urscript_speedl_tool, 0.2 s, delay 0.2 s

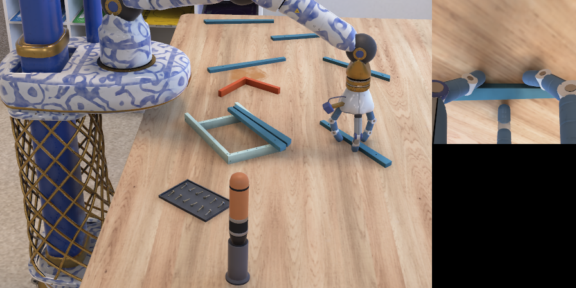R 354 889 1638, 1 100 0, 1 -1 100, 54, tips 0 -35 147, 30 18 146, -30 18 147. Base. Camera 903, 0 48 88, 100 0 0

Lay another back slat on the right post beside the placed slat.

speedl(in_tool([0.000, 0.000, 0.000, 0.00, 0.00, 0.00]), a=5)
rq_move(206)
set_thumb([0.000, 0.038, 0.000])
set_index([-0.028, -0.016, -0.003])
set_middle([0.032, -0.017, 0.000])
set_base([0.000, 0.000, 0.00])
